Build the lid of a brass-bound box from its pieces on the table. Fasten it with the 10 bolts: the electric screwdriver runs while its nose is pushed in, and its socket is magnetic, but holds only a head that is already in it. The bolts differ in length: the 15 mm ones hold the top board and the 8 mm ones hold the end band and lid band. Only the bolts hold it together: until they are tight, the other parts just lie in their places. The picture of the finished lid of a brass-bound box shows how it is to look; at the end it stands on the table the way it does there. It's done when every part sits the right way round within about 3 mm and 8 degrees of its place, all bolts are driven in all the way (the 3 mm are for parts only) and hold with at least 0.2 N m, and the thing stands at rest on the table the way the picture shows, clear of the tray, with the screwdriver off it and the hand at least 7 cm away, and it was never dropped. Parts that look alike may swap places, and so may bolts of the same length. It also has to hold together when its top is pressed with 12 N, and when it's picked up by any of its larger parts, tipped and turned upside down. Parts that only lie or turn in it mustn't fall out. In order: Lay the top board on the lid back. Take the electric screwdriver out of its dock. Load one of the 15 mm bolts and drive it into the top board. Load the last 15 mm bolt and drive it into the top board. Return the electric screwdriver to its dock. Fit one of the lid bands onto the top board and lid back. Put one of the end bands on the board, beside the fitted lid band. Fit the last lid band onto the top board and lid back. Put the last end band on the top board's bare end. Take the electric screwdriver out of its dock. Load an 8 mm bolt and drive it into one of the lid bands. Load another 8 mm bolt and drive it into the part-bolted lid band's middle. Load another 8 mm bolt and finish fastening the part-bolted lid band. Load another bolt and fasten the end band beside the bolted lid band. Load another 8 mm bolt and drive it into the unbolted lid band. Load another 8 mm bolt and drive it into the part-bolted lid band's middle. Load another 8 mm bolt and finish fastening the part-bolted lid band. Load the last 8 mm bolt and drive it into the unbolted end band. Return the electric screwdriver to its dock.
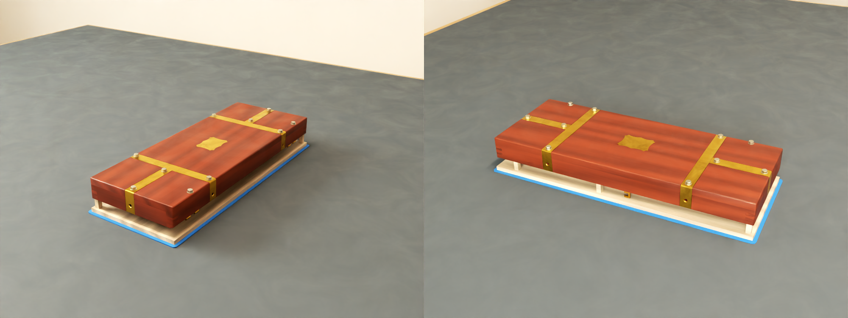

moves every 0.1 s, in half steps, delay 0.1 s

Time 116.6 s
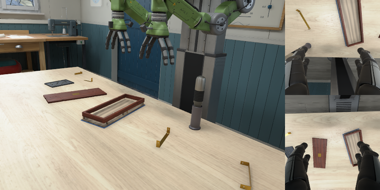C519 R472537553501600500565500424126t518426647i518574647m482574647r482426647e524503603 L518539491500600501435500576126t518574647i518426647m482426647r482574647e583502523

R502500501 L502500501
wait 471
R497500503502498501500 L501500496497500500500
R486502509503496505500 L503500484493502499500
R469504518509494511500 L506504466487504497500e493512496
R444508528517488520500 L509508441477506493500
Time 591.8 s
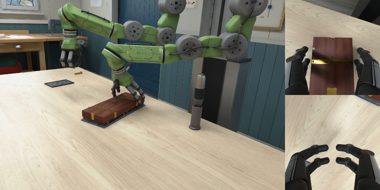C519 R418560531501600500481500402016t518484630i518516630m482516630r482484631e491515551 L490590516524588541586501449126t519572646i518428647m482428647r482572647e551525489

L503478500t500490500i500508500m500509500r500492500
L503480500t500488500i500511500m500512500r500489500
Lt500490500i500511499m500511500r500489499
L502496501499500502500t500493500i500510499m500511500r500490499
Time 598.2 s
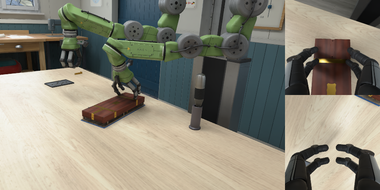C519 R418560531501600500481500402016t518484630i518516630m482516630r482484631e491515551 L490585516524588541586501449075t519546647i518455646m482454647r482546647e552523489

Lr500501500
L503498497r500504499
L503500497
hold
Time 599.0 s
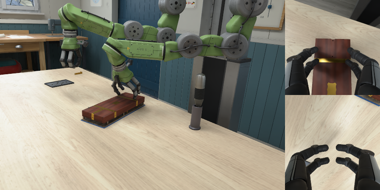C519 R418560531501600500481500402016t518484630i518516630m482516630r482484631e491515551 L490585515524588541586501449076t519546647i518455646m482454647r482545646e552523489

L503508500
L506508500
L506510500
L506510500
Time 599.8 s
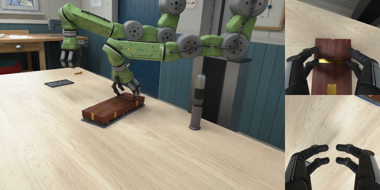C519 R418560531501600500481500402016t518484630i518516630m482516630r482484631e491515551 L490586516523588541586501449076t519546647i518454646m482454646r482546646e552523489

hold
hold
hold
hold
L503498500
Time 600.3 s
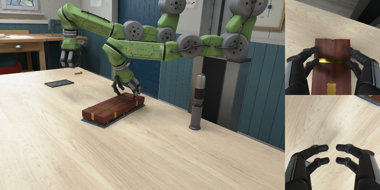C519 R418560531501600500481500402016t518484630i518516630m482516630r482484631e492515551 L490585516524588541586501449076t519546647i518454646m482454646r482546647e552523489

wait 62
L503496500
L503492500
L503484500
L503478500
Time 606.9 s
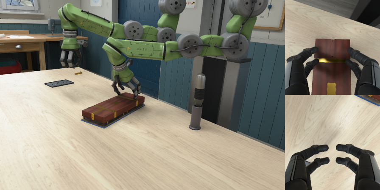C519 R418560531501600500481500402016t518484630i518516630m482516630r482484631e491515551 L490585515523588541586501449076t519546647i518454646m482454646r482546647e552522489

L504476498
L504476498
L503482500
hold
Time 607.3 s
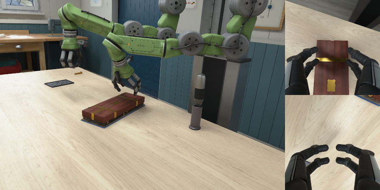C519 R418560531501600500481500402016t518484630i518516630m482516630r482484631e491515551 L490580515523588541586501449076t519546647i518454646m482454646r482546647e552520489

L502496501
hold
L503498500
hold
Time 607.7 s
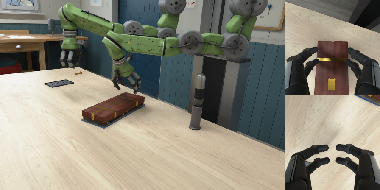C519 R418560531501600500481500402016t518484630i518516630m482516630r482484631e491515551 L490579516524588541586501449076t519546647i518454646m482454646r482546647e552519489

hold
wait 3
B500497500
B500488500
B500477500
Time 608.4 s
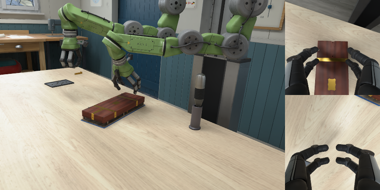C519 R418560532501600500481500402016t518484630i518516630m482516630r482484631e491515551 L490579516523588541586501449076t519546647i518454646m482454646r482546647e552519489

B500466500
B500457500
B500450500
B500447500
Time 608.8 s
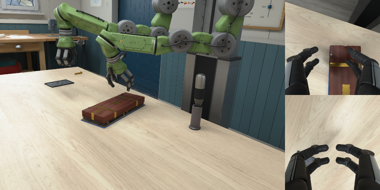C519 R408560544500600500481500402016t518484630i518516630m482516630r482484631e482515561 L480579528523588541586501449076t519546647i518454646m482454646r482546647e543519500

B500447500
B500450500
B500455500
B500463500
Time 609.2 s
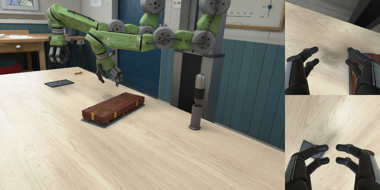C519 R393561561501600500481500402016t518484630i518516630m482516630r482484631e468515579 L465579546524588541586500449076t519546647i518454646m482454646r482546647e528519517

B500473500
B500484500
hold
hold
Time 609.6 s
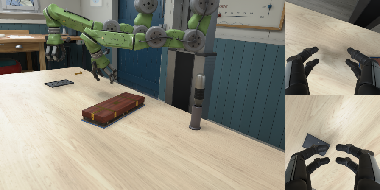C519 R386561569501600500481500402016t518484630i518516630m482516630r482484631e460515588 L458579554524588541586500449076t519546647i518454646m482454646r482546647e521519526

hold
hold
hold
hold
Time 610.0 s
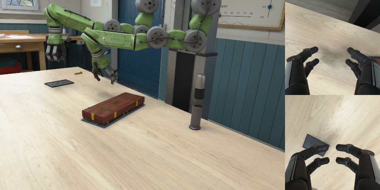C519 R387560568501600500481500402016t518484630i518516630m482516630r482484631e460515588 L459579552523588541586501449076t519546647i518454646m482454646r482546647e521519526

hold
hold
hold
hold
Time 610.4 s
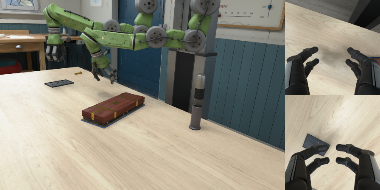C519 R387560569501600500481500402016t518484630i518516630m482516630r482484631e460515588 L458579553524588541586501449076t519546647i518454646m482454646r482546647e520519527

hold
hold
hold
hold
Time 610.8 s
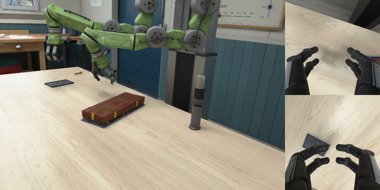C519 R387560569501600500481500402016t518484630i518516630m482516630r482484631e460515588 L458579553524588541586501449076t519546647i518454646m482454646r482546647e520519527

hold
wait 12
R503498503
R502496513500496500500
R503494527500490500500
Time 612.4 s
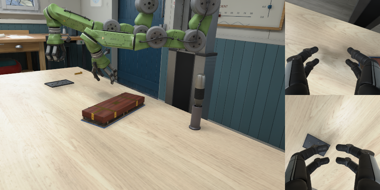C519 R387560569501600500481500402016t518484630i518516630m482516630r482484631e460515588 L459579553524588541586501449076t519546647i518454646m482454646r482546647e520519527

R506488551500484500500
R509482572500478500500
R508476586500474500500
R506476590500470500500
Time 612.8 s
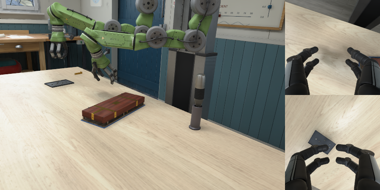C519 R388558582501600500495500400016t518484630i518516630m482516630r482484631e461515593 L458579553524588541586501449076t519546647i518454646m482454646r482546647e520519527

R505480592500470500500
R505486595500470500500
R505492595501470498500
R505498595503470500500e498494536
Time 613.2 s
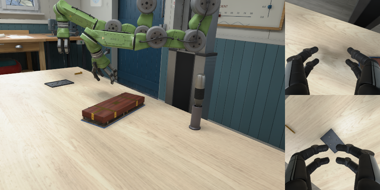C519 R388554602500600499518499402016t518484630i518516630m482516630r482484631e462515601 L459579553524588541586501449076t519546647i518454646m482454646r482546647e520519526

R504498593502470501500
R505498592502470501500e495494536
R506500590500468500500
R506502590500468500500
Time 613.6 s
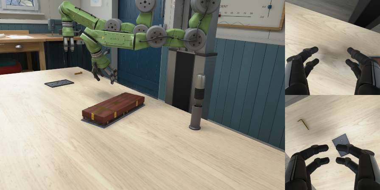C519 R389554622501600499540499408016t518484630i518516630m482516630r482484631e462514608 L459579553524588541586501449076t519546647i518454646m482454646r482546647e520518526

R506514587502472501500
R506530582502476501500
R507550572502478501500
R506566563502480501500
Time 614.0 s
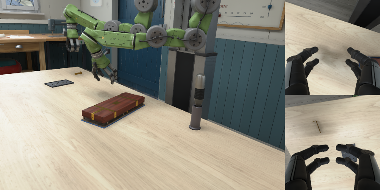C519 R389559641501600499558499418016t518484630i518516630m482516630r482484631e460517617 L458579553523588541586501449076t519546647i518454646m482454646r482546647e520518526

R505578555502482501500
R505582549502486501500
R505584544503486503500
R503586542503486503500
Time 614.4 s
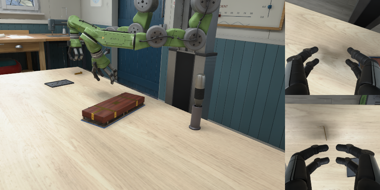C519 R390579654502600499569498428016t518484630i518516630m482516630r482484631e459528623 L458579553523588541586501449076t519546647i518454646m482454646r482546647e520518526

R503580537502488501500
R504568530502490501500
R504550522502494504500
R504530514502496504500
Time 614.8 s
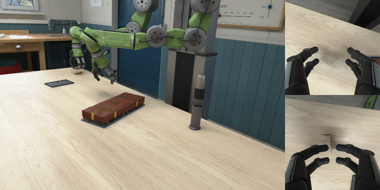C519 R390593661502600499574498433016t518484630i518516630m482516630r482484631e459532626 L458579553523588541586501449076t519546647i518454646m482454646r482546647e520518526

hold
R503502500
R503500497
hold
